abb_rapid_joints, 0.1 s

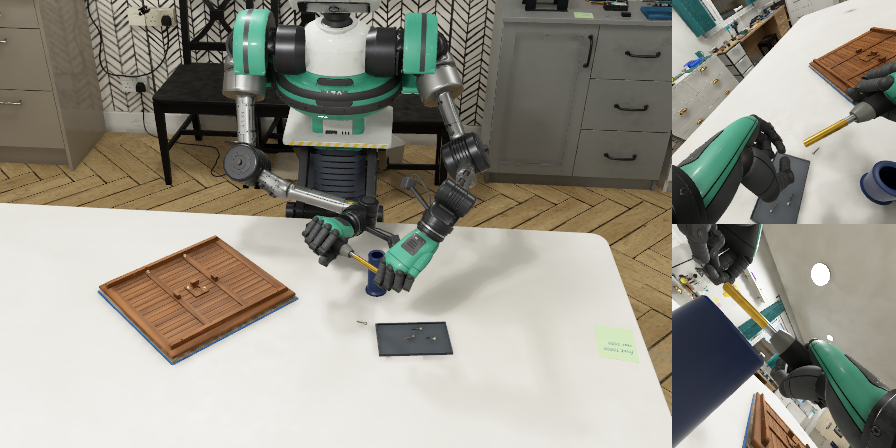R joints 45 2 -76 77 -60 -101 78, 553 -12 102, 66 -57 -49, 54 -9 84, 0, tips 36 65 102, 20 37 70, 6 35 71, -9 29 69, -21 28 68. L joints 56 21 -22 67 60 -80 -25, 629 159 112, -15 -17 -97, -74 68 0, 0, tips 18 -36 107, 19 -57 107, 6 -44 70, -10 -41 63, -21 -40 56. Torso joints 232. Base. Camera 1855 156 1027, -84 -7 -53, -9 100 0
T_ROB_R: MoveAbsJ [44.7,2.4,-75.9,77.3,-59.7,-101.1,78.4], vmax, fine, tool0;
T_ROB_R: g_MoveTo 0.0;
T_ROB_R: Set_thumb [36.1,65.1,102.5];
T_ROB_R: Set_index [19.6,36.8,70.2];
T_ROB_R: Set_middle [5.5,34.9,70.5];
T_ROB_R: Set_ring [-8.7,29.5,68.7];
T_ROB_R: Set_little [-20.8,28.2,68.0];
T_ROB_L: MoveAbsJ [55.8,21.3,-22.0,66.8,60.4,-80.5,-25.4], vmax, fine, tool0;
T_ROB_L: g_MoveTo 0.0;
T_ROB_L: Set_thumb [17.8,-36.4,106.5];
T_ROB_L: Set_index [18.6,-57.5,107.1];
T_ROB_L: Set_middle [6.4,-44.1,70.1];
T_ROB_L: Set_ring [-10.0,-40.6,62.7];
T_ROB_L: Set_little [-21.1,-39.9,56.3];
Set_torso [232.3];
Set_base [0.0,0.0,0.0];

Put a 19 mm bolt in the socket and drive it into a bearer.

T_ROB_R: MoveAbsJ [45.2,5.3,-75.1,84.8,-59.2,-102.6,73.7], vmax, fine, tool0;
T_ROB_R: Set_thumb [33.4,71.2,98.8];
T_ROB_R: Set_index [19.6,44.7,53.2];
T_ROB_R: Set_middle [5.2,43.9,52.7];
T_ROB_R: Set_ring [-10.8,41.5,45.6];
T_ROB_R: Set_little [-23.6,39.6,44.3];
T_ROB_L: MoveAbsJ [54.1,21.6,-22.7,69.8,57.8,-78.5,-22.7], vmax, fine, tool0;
T_ROB_L: g_MoveTo 2.4;
T_ROB_L: Set_thumb [17.8,-33.8,106.2];
T_ROB_L: Set_index [18.7,-59.6,108.1];
T_ROB_L: Set_middle [6.3,-43.8,72.7];
T_ROB_L: Set_ring [-10.0,-40.1,66.1];
T_ROB_L: Set_little [-20.6,-39.3,58.4];
